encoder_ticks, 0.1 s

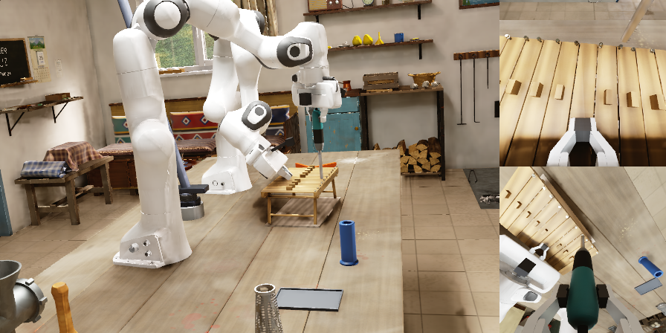R joints 28 -4 10 125 1 60 -8, 473 -44 325, 0 0 -100, 71 -70 0, 31. L joints 8 8 48 150 -100 43 -35, 354 18 131, 73 -1 -69, -1 -100 1, 0. Camera 720 -1784 579, -26 94 -22, 97 24 -9
2362,2000,2158,3465,2057,2726,1954,31,2137,2144,2599,3754,908,2533,1646,0

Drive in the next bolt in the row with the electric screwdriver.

2362,2000,2158,3466,2057,2725,1955,0,2138,2156,2596,3753,901,2537,1649,0
